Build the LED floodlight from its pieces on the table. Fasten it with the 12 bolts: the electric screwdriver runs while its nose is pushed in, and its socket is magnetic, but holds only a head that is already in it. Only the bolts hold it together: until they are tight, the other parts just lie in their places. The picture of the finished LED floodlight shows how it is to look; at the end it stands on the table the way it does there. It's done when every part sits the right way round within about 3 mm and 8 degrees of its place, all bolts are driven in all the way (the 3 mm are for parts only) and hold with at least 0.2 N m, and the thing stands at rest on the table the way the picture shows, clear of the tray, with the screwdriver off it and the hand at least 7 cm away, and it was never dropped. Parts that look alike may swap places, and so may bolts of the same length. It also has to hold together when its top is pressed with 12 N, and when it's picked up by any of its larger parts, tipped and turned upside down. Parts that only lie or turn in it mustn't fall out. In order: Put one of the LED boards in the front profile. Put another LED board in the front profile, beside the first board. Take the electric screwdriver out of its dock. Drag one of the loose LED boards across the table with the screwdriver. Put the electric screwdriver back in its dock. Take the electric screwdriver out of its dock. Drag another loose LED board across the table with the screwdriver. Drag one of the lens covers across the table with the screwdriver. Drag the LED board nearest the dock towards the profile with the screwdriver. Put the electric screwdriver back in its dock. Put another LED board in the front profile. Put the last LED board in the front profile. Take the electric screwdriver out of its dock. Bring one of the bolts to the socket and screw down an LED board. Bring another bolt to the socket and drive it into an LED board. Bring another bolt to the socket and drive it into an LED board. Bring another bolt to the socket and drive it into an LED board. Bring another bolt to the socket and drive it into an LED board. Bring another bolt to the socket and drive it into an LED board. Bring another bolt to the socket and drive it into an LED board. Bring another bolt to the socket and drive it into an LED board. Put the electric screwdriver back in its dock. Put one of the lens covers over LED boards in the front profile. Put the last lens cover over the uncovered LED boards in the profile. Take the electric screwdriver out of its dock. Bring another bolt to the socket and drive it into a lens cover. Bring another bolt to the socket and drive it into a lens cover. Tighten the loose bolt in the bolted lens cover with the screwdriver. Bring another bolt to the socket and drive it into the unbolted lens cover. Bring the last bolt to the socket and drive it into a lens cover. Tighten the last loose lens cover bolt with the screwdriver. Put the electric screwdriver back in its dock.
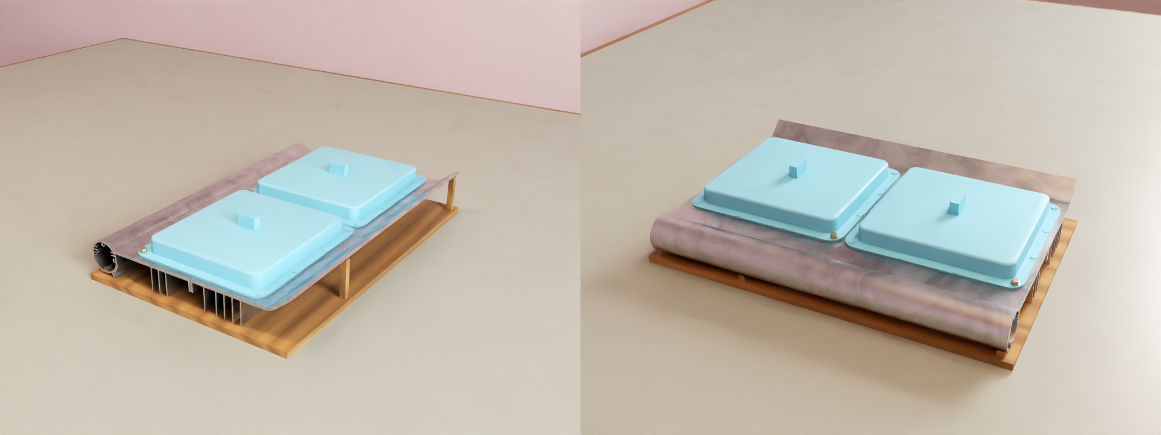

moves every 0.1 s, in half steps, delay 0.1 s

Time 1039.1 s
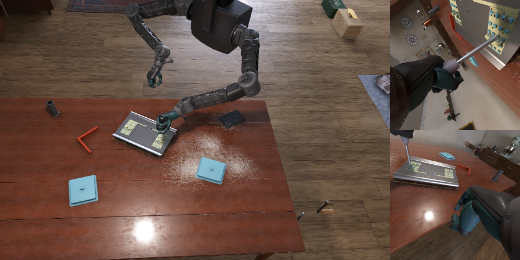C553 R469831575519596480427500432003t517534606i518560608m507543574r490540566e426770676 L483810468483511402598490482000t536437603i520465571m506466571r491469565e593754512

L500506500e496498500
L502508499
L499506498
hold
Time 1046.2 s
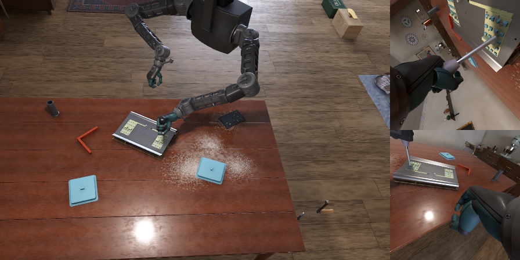C553 R468831575519596480427500432003t517534606i518560608m507543574r490540566e426770676 L483812468483511402598491482000t536437603i519465571m506466571r491469565e592756512

hold
hold
hold
hold
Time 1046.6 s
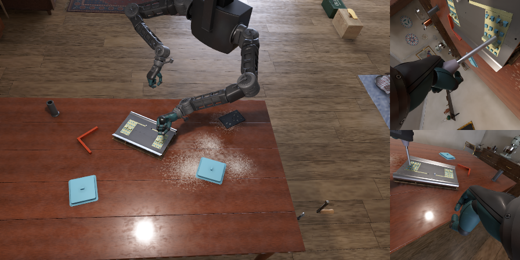C553 R468831575519596480427500432003t517534606i518560608m507543574r490540566e426770676 L483812468483511402598491482000t536437603i519465571m506466571r491469565e592756512

hold
hold
hold
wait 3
L500500500
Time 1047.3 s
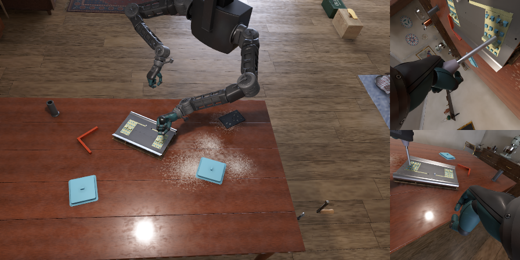C553 R469831575519596480427500432003t517534606i518560608m507543574r490540566e426770676 L483812468483511402598491482000t536437603i519465571m506466571r491469565e592756512

L500502500
hold
L501502502
L501502502
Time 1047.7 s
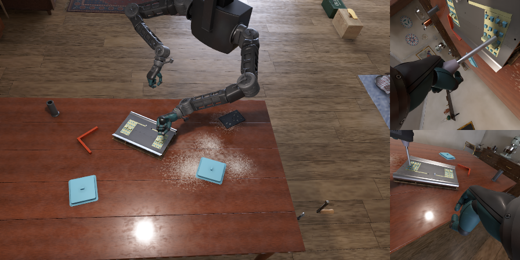C553 R469831575519596480427500432003t517534606i518560608m507543574r490540566e426770676 L483813468483510402598491482000t536437603i519465571m506466571r491469565e592756512

L500504500
hold
L500502500
L501504502
hold
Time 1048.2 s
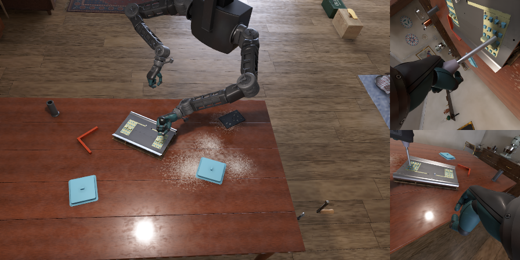C553 R468831575519596480427500432003t517534606i518560608m507543574r490540566e426770676 L483813468483511402598491482000t536437603i519465571m505466571r491469565e592756512

L500500500
hold
L501498502
Li502491486
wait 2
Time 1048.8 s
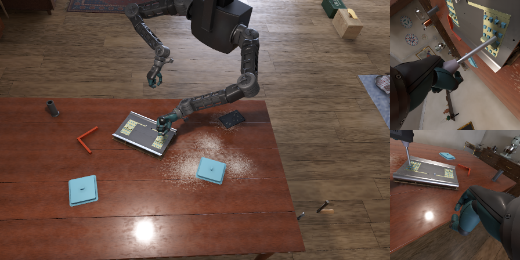C553 R469831575519596480427500432003t517534606i518560608m507543574r490540566e426770676 L483813468483511402598491482000t536437603i520465571m506466571r491469565e592756512

hold
hold
hold
hold
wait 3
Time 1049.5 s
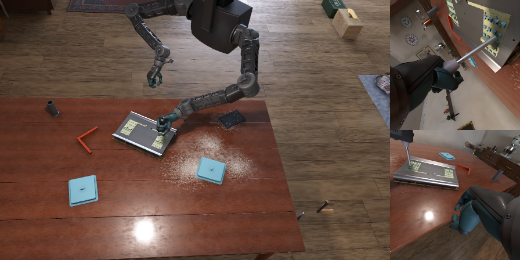C553 R468831575519596480427500432003t517534606i518560608m507543574r490540566e426770676 L483813468483511402598491482000t536437603i520465571m506466571r491469565e592756512

hold
hold
L500500500
hold
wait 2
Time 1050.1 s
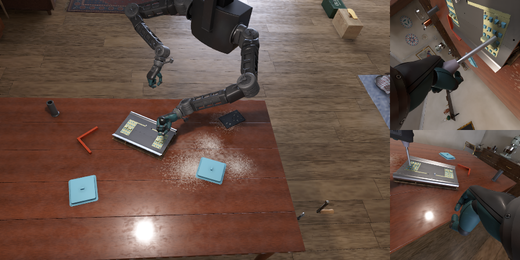C553 R468831575519596480427500432003t517534606i518560608m507543574r490540566e426770676 L483813468483511402598491482000t536437603i520465571m506466571r491469565e592756512

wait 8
Li501491485r498488487
hold
hold
hold
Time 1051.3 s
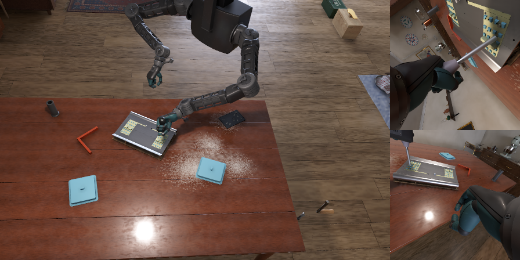C553 R468831575519596480427500432003t517534606i518560608m507543574r490540566e426770676 L483813468483511402598491482000t536437603i519465571m505466571r491469565e592756512

hold
hold
hold
Lr499488486
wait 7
Lr499488486
hold
L502502504
L500502504
Li502491486
L497502504
L496502502
L497502499
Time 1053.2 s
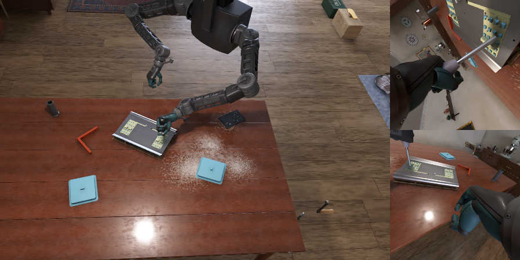C553 R469831575519596480427500432003t517534606i518560608m507543574r490540566e426770676 L483813468483511402598491482000t536437603i520465571m505466571r491469565e592757512

L501502497
L503502496
L505502497
L506502499
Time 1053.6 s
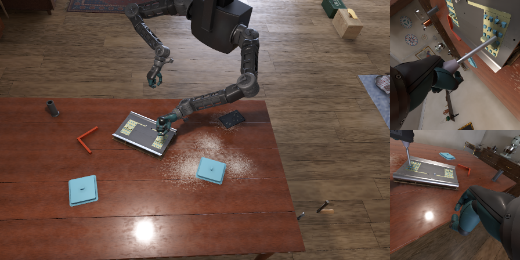C553 R468831575519596480427500432003t517534606i518560608m507543574r490540566e426770676 L483813468483512402598491482000t536437603i520465571m505466571r491469565e592756512

L506502503500500500500
L505502504
L500502504
L497502504
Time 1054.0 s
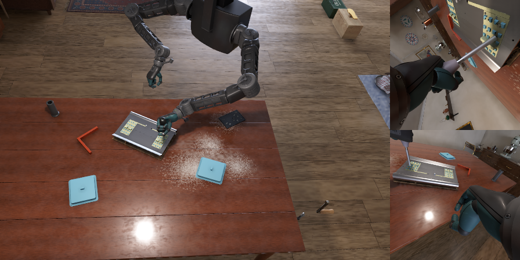C553 R468831575519596480427500432003t517534606i518560608m507543574r490540566e426770676 L483813468483512402598492483000t536437603i520465571m506466571r491470565e593757512

L497504504
L499506503
L501508502
hold
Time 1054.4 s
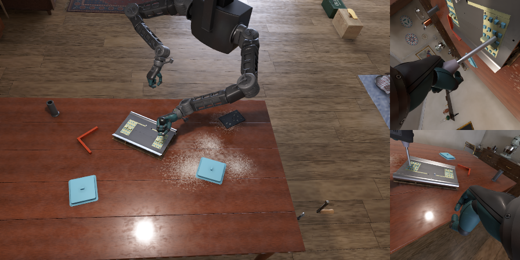C553 R468831575519596480427500432003t517534606i518560608m507543574r490540566e426770676 L483814468483511402598491482000t536437603i520465571m505466571r491470565e592757512

L502508504
Lr500488487
hold
hold
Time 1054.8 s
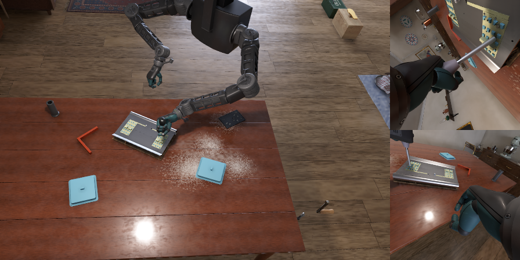C553 R468831575519596480427500432003t517534606i518560608m507543574r490540566e426770676 L483814468483512402598491482000t536437603i520465571m505466571r491469565e592757512

L502508504
hold
Lr499488486
hold
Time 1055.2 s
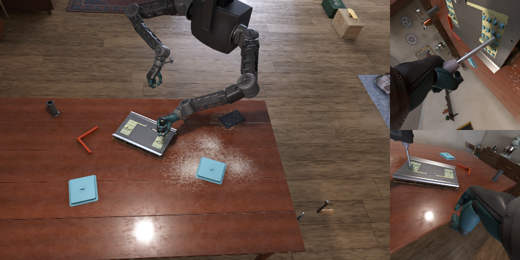C553 R468831575519596480427500432003t517534606i518560608m507543574r490540566e426770676 L483814468483512402598492482000t536437603i520465571m505466571r492469565e592757512

hold
hold
hold
L502508504
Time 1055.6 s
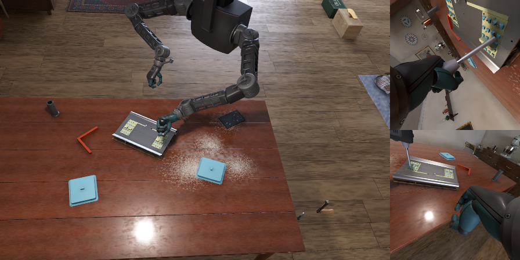C553 R468831575519596480427500432003t517534606i518560608m507543574r490540566e426770676 L483814468483512402598492482000t536437603i520465571m505466571r491469565e592757512

Lr498488487
hold
Li501491486
hold
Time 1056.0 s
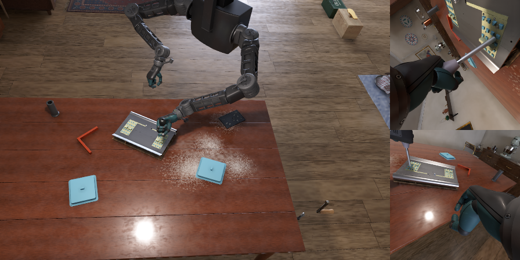C553 R468831575519596480427500432003t517534606i518560608m507543574r490540566e426770676 L483814468483512402598492482000t536437603i520465571m505466571r491469565e592757512

hold
hold
L500506504
hold
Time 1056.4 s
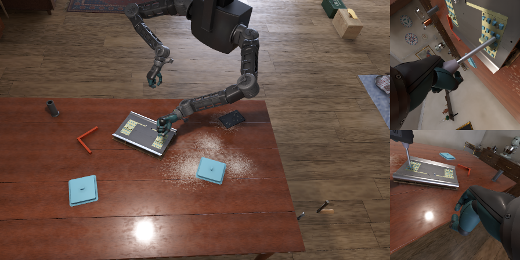C553 R468831575519596480427500432003t517534606i518560608m507543574r490540566e426770676 L483814468484512402598492482000t536437603i519465571m505466571r491469565e592758512

L502508504
Lr499488486
Lm500488487
hold
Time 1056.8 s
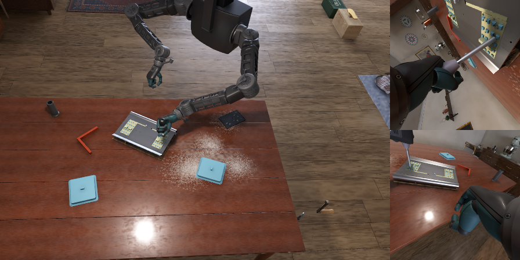C553 R468831575519596480427500432003t517534606i518560608m507543574r490540566e426770676 L483815468483512402598492482000t536437603i519465571m505466571r491469565e592758513

hold
L502508504
hold
hold
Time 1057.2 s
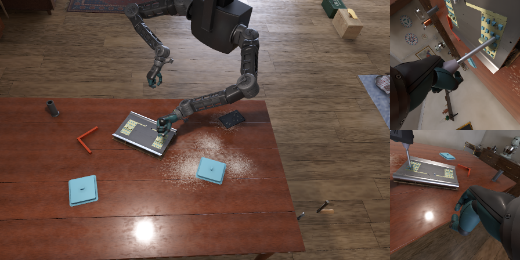C553 R468831575519596480427500432003t517534606i518560608m507543574r490540566e426770676 L483815468484512402598492482000t536437603i519465571m505467570r491470565e592758513

hold
Li502490486m500487488
hold
Lm500487489r500487487
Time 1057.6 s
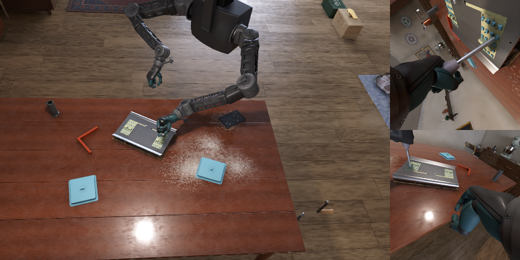C553 R468831575519596480427500432003t517534606i518560608m507543574r490540566e426770676 L483815468484512402598492483000t536437603i519465571m505467570r491470565e592758513

hold
hold
hold
hold
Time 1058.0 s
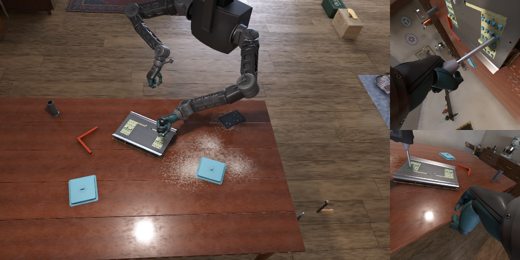C553 R468831575519596480427500432003t517534606i518560608m507543574r490540566e426770676 L483815468484512402598492482000t536437603i520465571m506467571r492470565e592758513

hold
Lr499487487
hold
hold
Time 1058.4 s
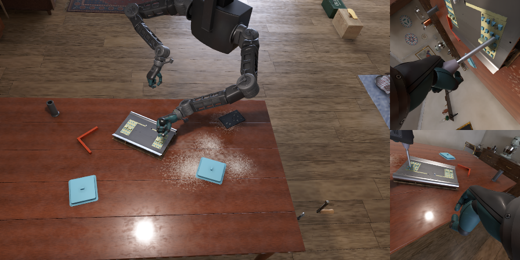C553 R468831575519596480427500432003t517534606i518560608m507543574r490540566e426770676 L483815468484512402598492482000t536437603i520465571m506466571r491469565e592758513

hold
Lr498488487
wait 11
Lr499488486
hold
hold
hold
hold
Lr500488486
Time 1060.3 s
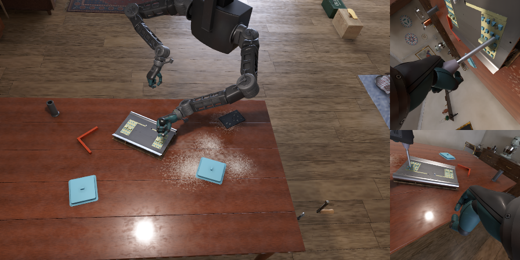C553 R468831575519596480427500432003t517534606i518560608m507543574r490540566e426770676 L483815468484512402598492482000t536437603i520465571m505466571r491469565e592758513

Li502490486
hold
hold
hold
